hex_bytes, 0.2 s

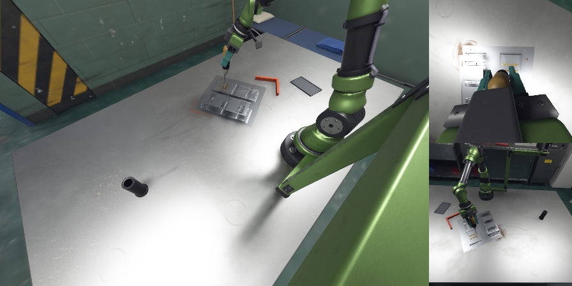R 49 360 666, -40 91 8, 20 0 98, 37. Camera 531, 0 85 52, 100 0 0

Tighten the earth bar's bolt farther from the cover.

7F28A67ED7527FF989B52
